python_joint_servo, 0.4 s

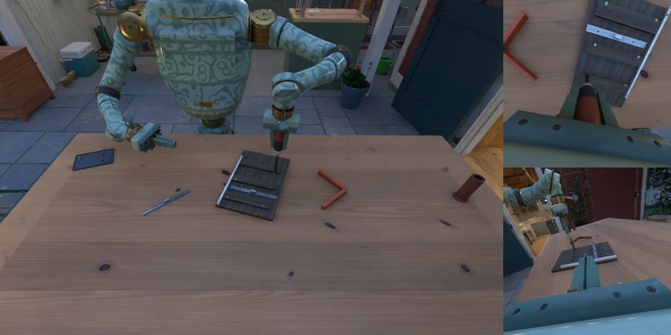R joints 18 37 -30 106 -79 49 -91, 445 -75 153, 27 96 -10, 96 -27 0, 2. L joints 77 61 -75 113 114 -109 -110, 443 297 154, 0 -1 -100, -27 -96 1, 32. Torso joints 308. Base. Camera 1119 200 690, -72 0 -69, -1 100 1
right.servo_j([0.311, 0.651, -0.526, 1.853, -1.373, 0.849, -1.583])
right.gripper.move(0.002)
left.servo_j([1.335, 1.070, -1.316, 1.972, 1.985, -1.897, -1.922])
left.gripper.move(0.032)
torso.move(0.308)
base.move(0.000, 0.000, 0.000)

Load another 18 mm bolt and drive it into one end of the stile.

right.servo_j([0.310, 0.652, -0.525, 1.854, -1.373, 0.849, -1.582])
right.gripper.move(0.000)
left.servo_j([1.346, 1.077, -1.318, 1.983, 1.992, -1.903, -1.877])
left.gripper.move(0.022)
